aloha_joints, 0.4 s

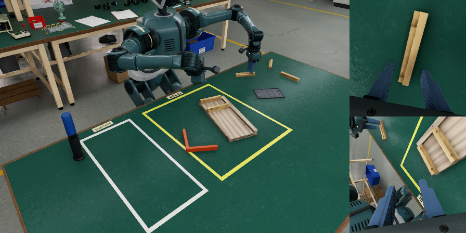R joints 107 56 -99 84 -32 85 -7, 462 -203 988, -21 74 -64, 47 -50 -73, 36. L joints 104 67 -112 107 -87 80 -95, 428 338 803, 0 0 -100, -73 69 0, 42. Torso joints 259. Base. Camera 1057 -1053 1535, -54 59 -60, 75 67 -1
[1.818, 1.174, -1.948, 1.872, -1.521, 1.398, -1.654, 0.38, 1.862, 0.983, -1.722, 1.460, -0.562, 1.486, -0.113, 0.32, 0.259, 0.000, 0.000, 0.000]

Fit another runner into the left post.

[1.838, 1.157, -2.034, 1.866, -1.528, 1.329, -1.651, 0.38, 1.870, 0.981, -1.719, 1.457, -0.559, 1.493, -0.106, 0.32, 0.254, 0.000, 0.000, 0.000]
